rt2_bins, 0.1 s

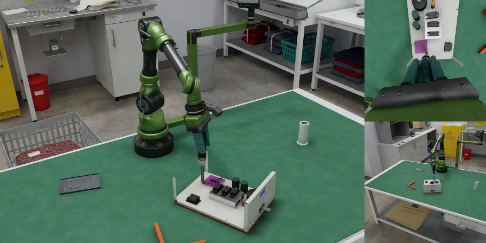R 356 37 181, 15 11 -98, 58 -82 0, 31. Camera 1417 -569 905, -79 40 -46, 47 88 -4

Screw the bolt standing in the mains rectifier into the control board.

0 128 128 128 128 128 128 255
